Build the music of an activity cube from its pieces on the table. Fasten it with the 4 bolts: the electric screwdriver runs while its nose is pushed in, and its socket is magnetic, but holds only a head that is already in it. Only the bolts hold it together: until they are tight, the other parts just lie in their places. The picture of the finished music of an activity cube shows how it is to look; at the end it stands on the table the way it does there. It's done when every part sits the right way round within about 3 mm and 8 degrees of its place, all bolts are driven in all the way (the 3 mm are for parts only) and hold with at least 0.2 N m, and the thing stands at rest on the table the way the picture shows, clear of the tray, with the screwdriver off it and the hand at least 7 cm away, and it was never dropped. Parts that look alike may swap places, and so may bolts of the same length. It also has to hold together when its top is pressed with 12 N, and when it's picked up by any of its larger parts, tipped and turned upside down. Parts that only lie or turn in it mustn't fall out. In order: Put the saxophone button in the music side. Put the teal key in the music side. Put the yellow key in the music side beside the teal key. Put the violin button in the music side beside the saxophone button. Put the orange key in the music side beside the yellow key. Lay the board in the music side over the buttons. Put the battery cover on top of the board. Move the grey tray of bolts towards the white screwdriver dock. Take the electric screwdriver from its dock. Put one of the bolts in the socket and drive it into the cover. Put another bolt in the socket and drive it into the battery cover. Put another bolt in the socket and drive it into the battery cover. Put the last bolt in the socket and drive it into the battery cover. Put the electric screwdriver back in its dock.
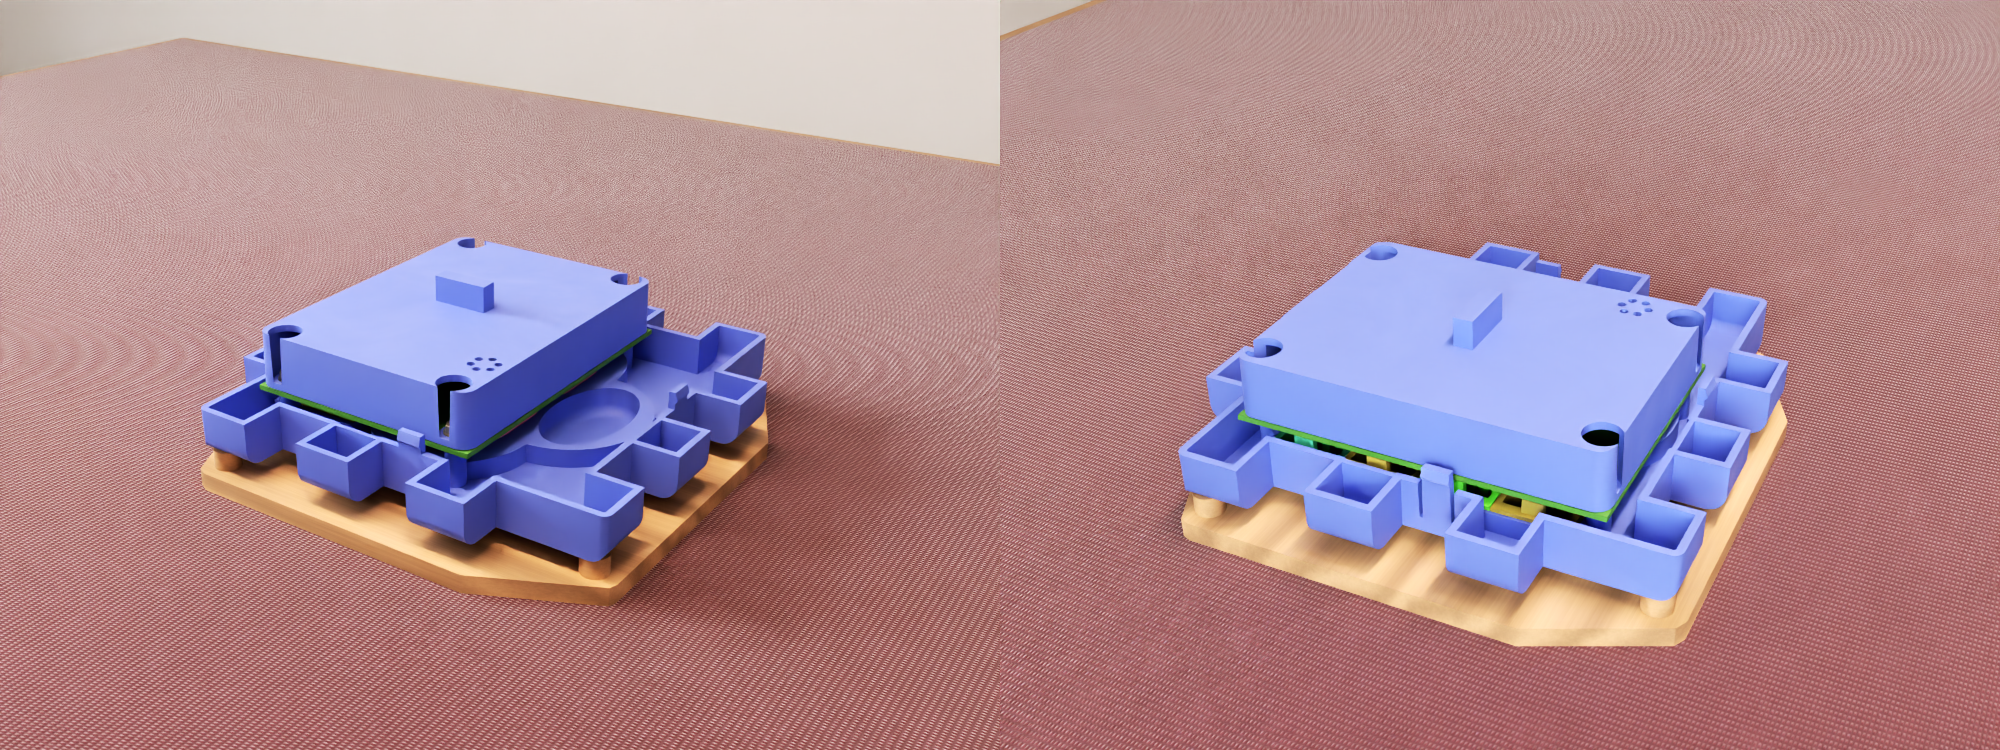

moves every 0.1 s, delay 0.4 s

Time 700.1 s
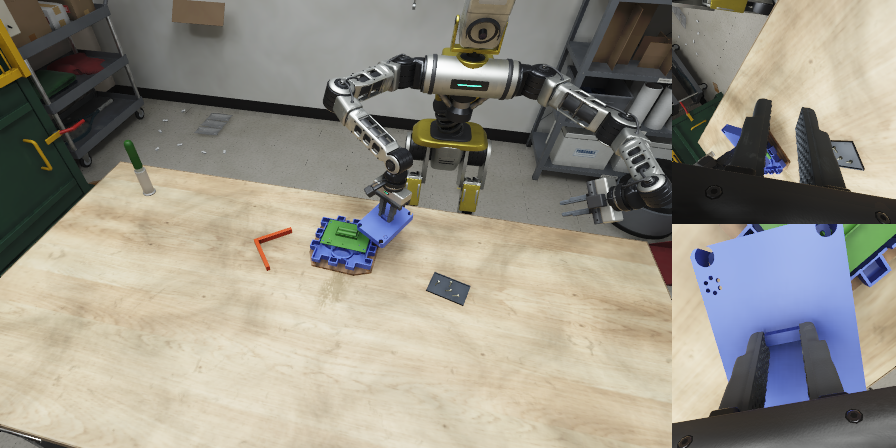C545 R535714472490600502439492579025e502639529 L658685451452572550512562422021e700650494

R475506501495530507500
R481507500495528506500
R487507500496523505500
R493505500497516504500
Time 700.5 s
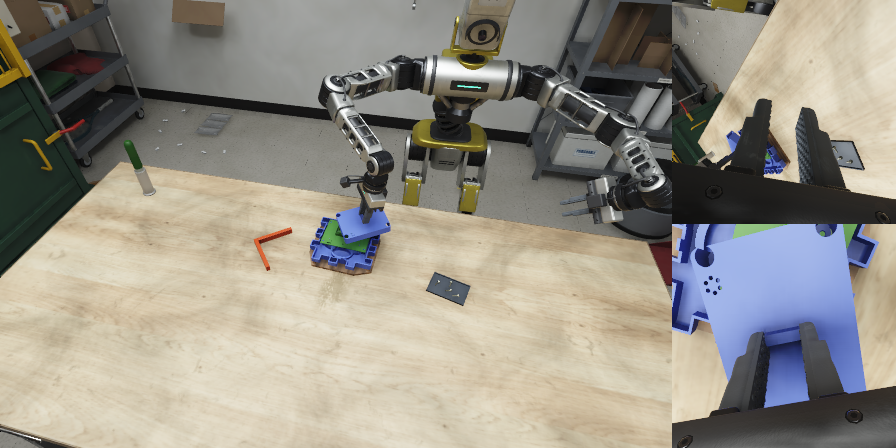C545 R519715472482598505484493598025e499640532 L658685451452572550512562422021e700650494

R496503500498509502500
hold
hold
hold
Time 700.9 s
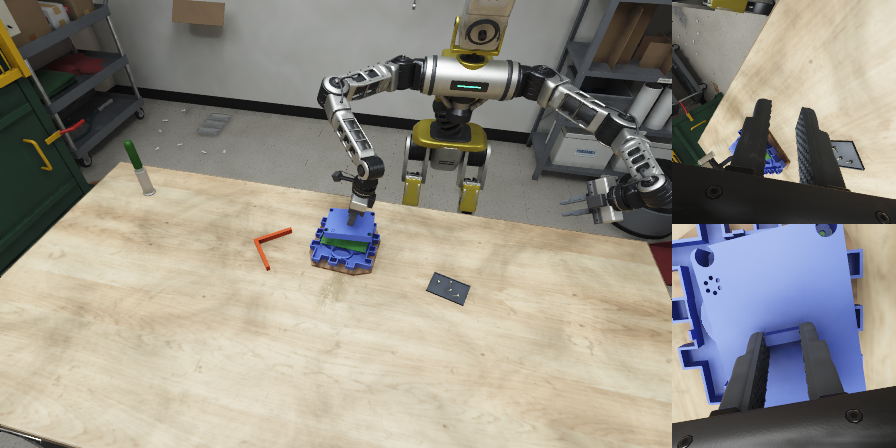C545 R512718472476597506523499597025e499642532 L658685451452572550512562422021e700650494

hold
hold
R500500500
hold
hold
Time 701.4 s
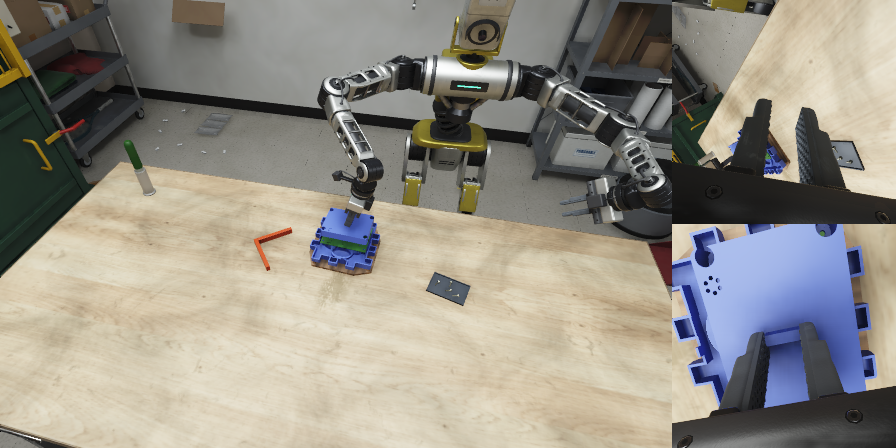C545 R511719472475597506528501596025e499642532 L658685451452572550512562422021e699650494

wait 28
R500503500
R501507500
R500511500500500501500
R499513499
R499511500
R500508500499500500500
hold
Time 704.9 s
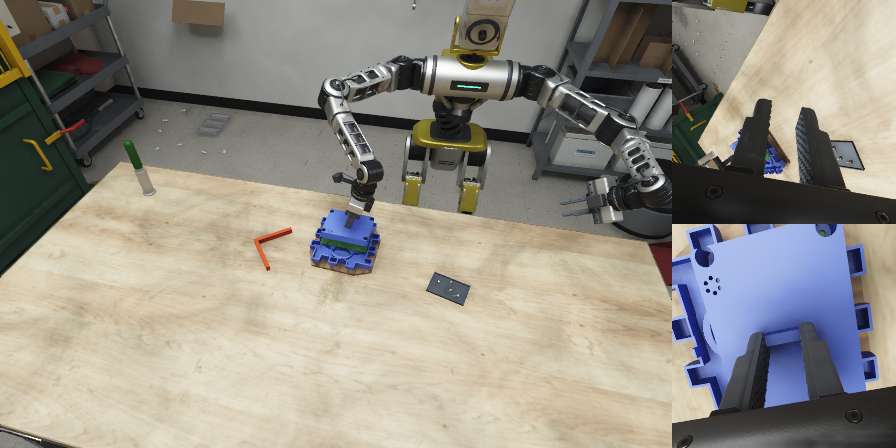C545 R511721472475597506528501596025e499642532 L658685451452572550512562422021e699650494

hold
hold
hold
hold
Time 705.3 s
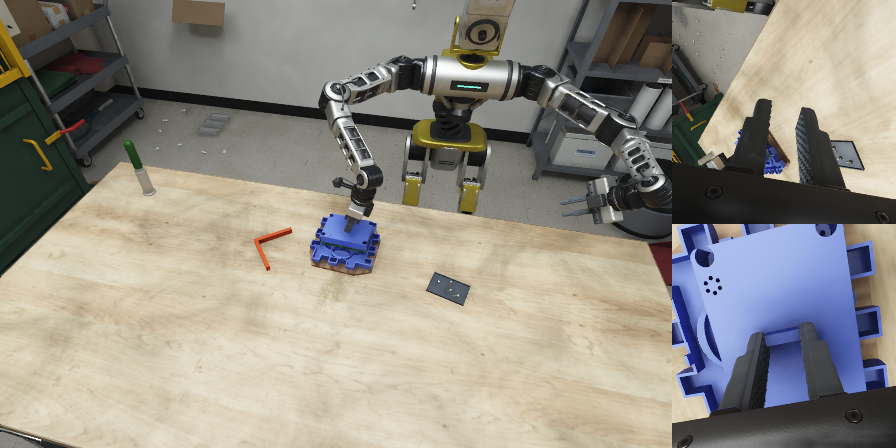C545 R511726472474597506528502596025e500645531 L658685451452572550512562422021e699650494

R500500500
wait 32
R500500500
R500502500
R499503499
R499502499
R500502499
R501502500
hold
